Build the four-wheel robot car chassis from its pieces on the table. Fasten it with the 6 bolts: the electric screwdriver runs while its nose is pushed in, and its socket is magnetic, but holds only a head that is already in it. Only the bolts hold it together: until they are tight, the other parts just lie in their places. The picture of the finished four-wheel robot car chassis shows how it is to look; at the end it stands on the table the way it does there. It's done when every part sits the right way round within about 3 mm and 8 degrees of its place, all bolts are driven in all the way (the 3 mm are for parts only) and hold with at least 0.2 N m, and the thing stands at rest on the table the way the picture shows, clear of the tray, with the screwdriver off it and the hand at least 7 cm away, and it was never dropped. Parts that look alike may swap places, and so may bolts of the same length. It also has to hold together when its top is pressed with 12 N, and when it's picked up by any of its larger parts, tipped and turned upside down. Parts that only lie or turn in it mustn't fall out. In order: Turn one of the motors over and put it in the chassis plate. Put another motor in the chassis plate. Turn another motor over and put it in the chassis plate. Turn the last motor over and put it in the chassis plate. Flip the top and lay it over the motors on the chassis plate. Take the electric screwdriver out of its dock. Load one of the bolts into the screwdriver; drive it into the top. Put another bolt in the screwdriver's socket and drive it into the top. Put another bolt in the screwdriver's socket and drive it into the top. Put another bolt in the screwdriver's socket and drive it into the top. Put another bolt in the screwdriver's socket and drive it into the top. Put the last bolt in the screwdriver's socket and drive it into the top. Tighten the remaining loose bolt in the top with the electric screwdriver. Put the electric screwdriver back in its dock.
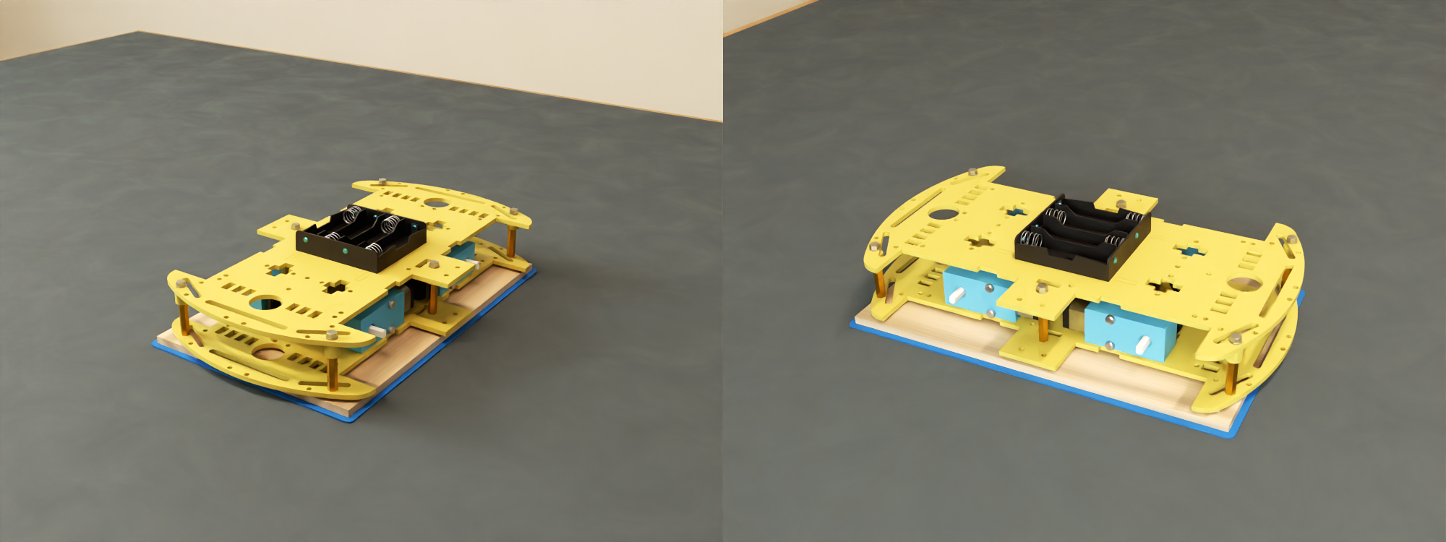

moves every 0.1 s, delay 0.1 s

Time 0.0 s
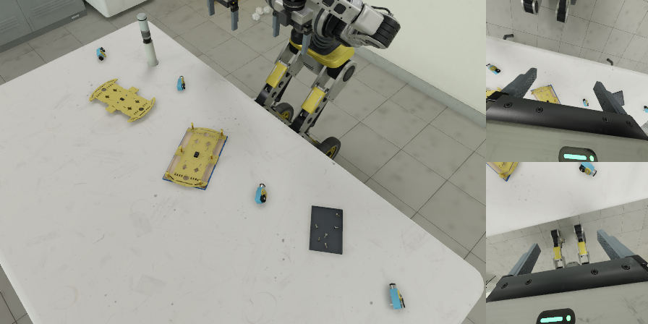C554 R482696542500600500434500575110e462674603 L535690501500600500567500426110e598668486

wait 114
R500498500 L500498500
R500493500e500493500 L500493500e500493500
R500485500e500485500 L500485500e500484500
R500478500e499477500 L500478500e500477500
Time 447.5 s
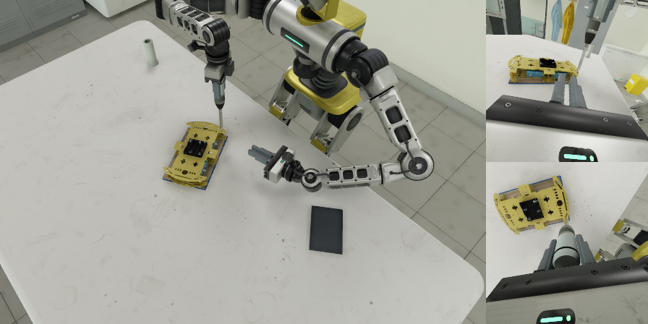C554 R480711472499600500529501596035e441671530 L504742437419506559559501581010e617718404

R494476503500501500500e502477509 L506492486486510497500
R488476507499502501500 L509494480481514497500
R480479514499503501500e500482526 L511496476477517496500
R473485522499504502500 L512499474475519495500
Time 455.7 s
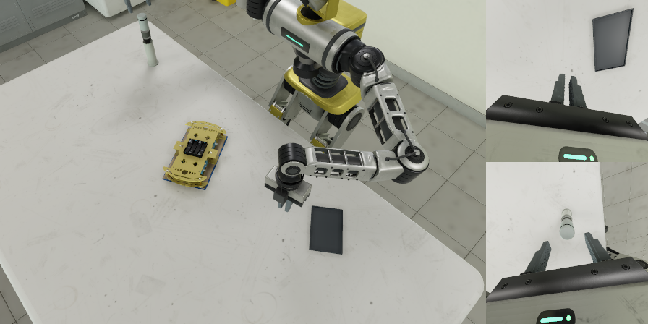C554 R404703576500600501579500561066e465677600 L526735381500600499582500443010e597692386

done
